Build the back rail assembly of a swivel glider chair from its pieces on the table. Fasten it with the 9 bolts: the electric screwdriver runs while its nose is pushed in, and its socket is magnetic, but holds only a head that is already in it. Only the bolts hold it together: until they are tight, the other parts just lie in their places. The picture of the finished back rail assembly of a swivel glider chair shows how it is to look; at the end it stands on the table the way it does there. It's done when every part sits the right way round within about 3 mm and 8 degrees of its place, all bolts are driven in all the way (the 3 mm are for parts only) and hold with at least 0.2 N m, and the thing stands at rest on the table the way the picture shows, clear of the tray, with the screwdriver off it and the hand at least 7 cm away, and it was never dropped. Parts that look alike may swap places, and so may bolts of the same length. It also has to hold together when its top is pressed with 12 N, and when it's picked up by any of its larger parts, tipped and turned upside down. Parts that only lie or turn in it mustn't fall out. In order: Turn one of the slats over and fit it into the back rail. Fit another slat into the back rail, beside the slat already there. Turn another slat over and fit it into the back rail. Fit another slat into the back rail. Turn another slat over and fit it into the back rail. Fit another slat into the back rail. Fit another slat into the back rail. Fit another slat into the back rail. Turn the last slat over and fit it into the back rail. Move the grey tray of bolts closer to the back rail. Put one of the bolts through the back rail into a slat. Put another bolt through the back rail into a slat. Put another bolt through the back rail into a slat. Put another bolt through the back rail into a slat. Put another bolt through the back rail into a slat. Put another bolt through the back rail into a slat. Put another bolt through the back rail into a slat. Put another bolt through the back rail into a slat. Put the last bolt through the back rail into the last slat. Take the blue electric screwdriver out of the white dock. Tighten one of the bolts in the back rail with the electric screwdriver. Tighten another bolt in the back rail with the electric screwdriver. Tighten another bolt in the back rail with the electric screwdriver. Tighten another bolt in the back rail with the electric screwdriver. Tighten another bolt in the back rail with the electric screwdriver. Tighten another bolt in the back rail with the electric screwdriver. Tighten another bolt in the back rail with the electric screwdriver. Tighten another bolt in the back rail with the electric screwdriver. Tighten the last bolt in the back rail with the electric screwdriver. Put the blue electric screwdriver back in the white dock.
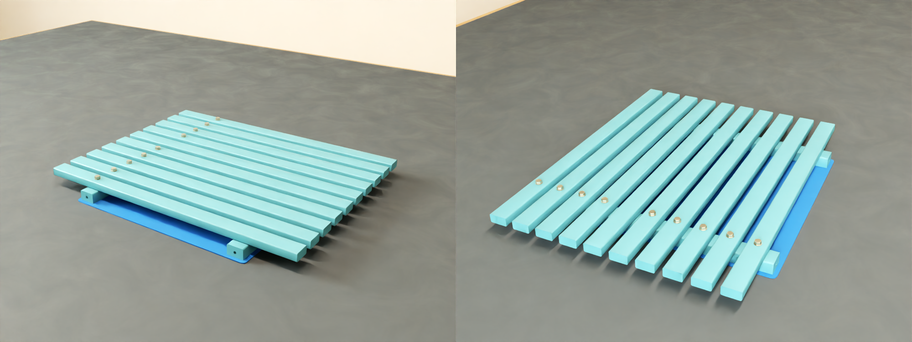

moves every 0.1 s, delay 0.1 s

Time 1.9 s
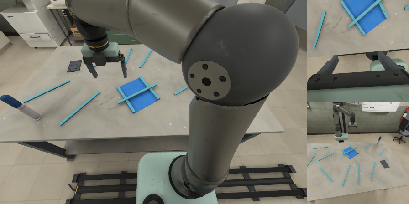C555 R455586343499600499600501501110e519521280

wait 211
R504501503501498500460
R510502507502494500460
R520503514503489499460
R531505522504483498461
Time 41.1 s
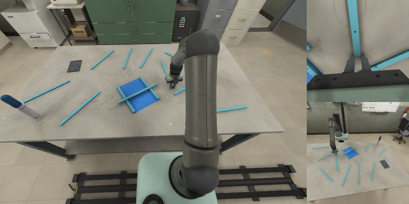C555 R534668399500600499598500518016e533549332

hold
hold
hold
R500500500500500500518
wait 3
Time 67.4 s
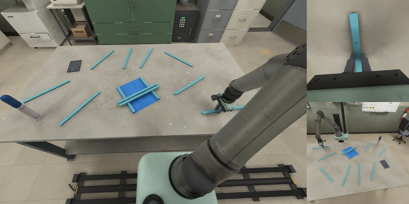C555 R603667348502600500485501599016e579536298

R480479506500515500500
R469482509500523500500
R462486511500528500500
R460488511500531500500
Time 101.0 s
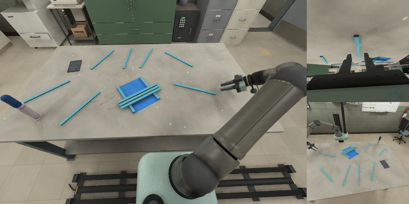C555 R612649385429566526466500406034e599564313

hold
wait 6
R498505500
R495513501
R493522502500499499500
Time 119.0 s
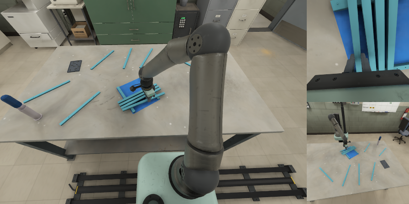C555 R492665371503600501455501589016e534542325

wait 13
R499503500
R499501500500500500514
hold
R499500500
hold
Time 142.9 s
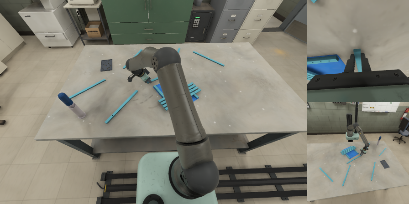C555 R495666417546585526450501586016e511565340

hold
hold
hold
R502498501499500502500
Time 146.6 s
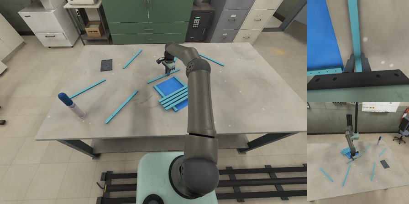C555 R530668436501600500450500586016e547585351

R503478493500499500500
R506478484500498500500
R510482474500497500500
R514487467499497500500e525464478
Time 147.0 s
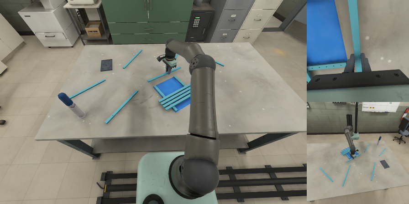C555 R531660433502600501448500586016e550577348

R515492462499496501500
R516496460499496501500
R516498460500496500500
R515501462500496500500
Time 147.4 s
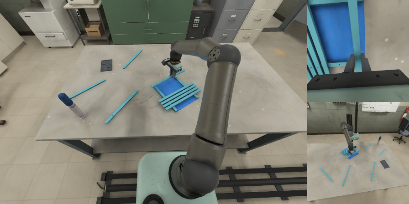C555 R537657417501600501443500582016e560561338

R514504465499496500500
R511505474499497500500
R508503483500498500500
R505501491
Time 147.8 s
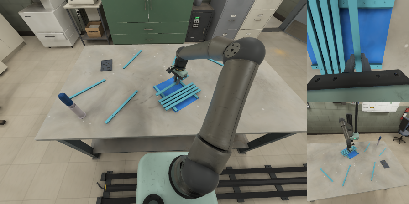C555 R543658402501600501439500579016e565552328

R501501497499499500500
hold
R500500500500500500500
hold
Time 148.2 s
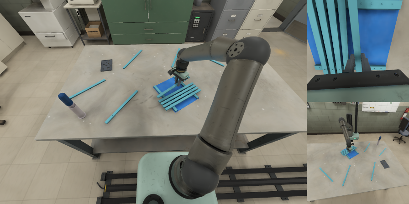C555 R544659400501600500438501578016e566551327

hold
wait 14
R500501500
R500506500501500499500
R500512500502499498500
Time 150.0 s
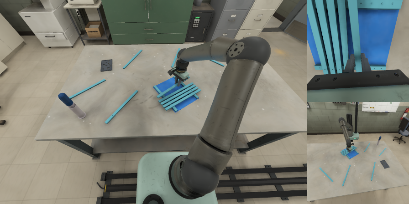C555 R544659400502600501438500578016e566551327

R499512499
R499509500
R499506499
R499504499
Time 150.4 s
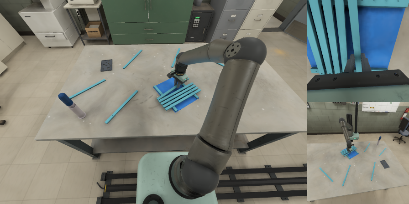C555 R544664400503600502437500578016e565552328

R498502499
R499502499
R499503499
R500503500
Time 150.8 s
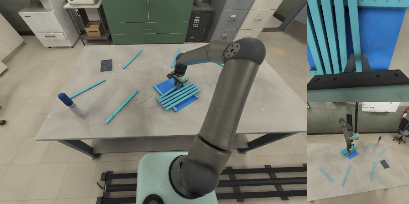C555 R544665399503600502437500578016e565553329

R500504500
R500504499
hold
hold
hold
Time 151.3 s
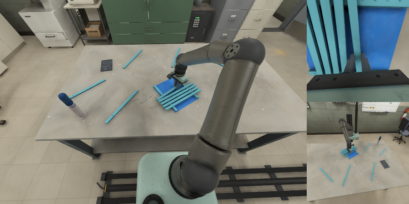C555 R544665399503600502437500578016e565553329

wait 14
R500502499
R500500499500500500515
R500500499500500500514
hold
hold
hold
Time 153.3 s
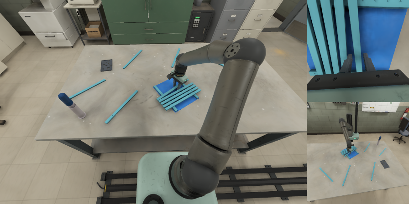C555 R544665399502600502437500578030e565553329

R500498500497502498500
R500497500493503495500
R500497501488505492500
R500496500485506491500
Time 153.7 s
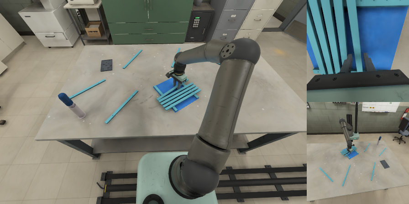C555 R544664399507600495440509580030e563554331

R500497499486506492500
R501498497490504494500
R503499496495502496500
R504500495
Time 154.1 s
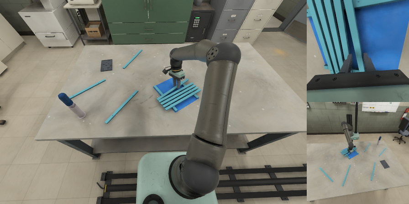C555 R544663398516596476448529580030e557561338

R504500494
R504500494
R503500495
R503500496
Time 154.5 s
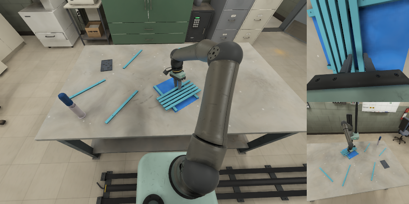C555 R546663396517596476448530580030e557559337

hold
hold
R500500501
R499500502
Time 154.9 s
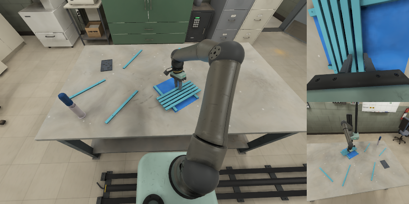C555 R546663395517596476448530580030e558559336

hold
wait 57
R500499500
R499495500
R497489500499500501504
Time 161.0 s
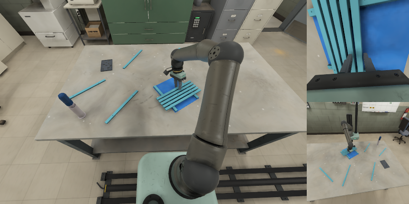C555 R546662395517595476448530580030e558559336

R490481500498499503500
R481476500497498505500
R468477498494497509500
R456481496492495512500
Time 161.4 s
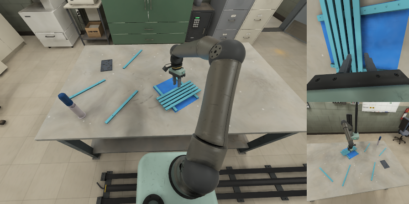C555 R542655396513595473446530579034e557557335

R451486496492494514500
R450489496492495514500
R450492497492495514500
R448493497493495515500
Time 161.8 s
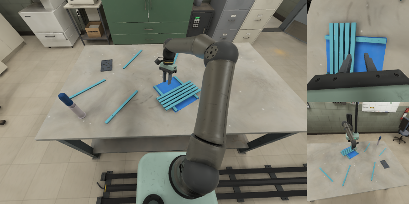C555 R521648394497593463435526571034e554560338

R448495496493495515500
R448498496493496515500
R448502496493496515500
R449504496494496515500
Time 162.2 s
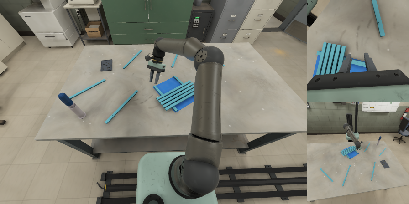C555 R498646393480586453424518563034e549569344

R451507497495496515500
R455509497495496515500
R465508497496497512500
R476505498498499507500
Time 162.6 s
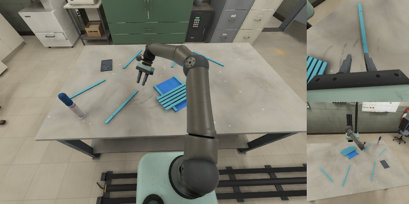C555 R477649392466575444418505557034e542581350

R489502499499500504500
R497501500
hold
hold
